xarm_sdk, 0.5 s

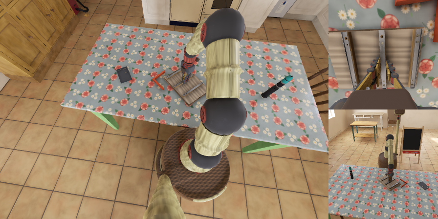R 571 -178 800, 0 -1 -100, 95 31 0, 16. Base. Camera 33 169 1623, 38 -13 -91, -31 -95 0
arm.set_servo_cartesian([571.4, -177.5, 799.8, -180.0, 0.4, 108.1])
arm.set_gripper_position(104)
base.move(0.0, 0.0, 0.0)

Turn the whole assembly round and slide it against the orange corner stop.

arm.set_servo_cartesian([576.2, -155.1, 798.0, -180.6, 0.0, 112.5])
arm.set_gripper_position(4)
base.move(-0.1, 0.0, 0.0)
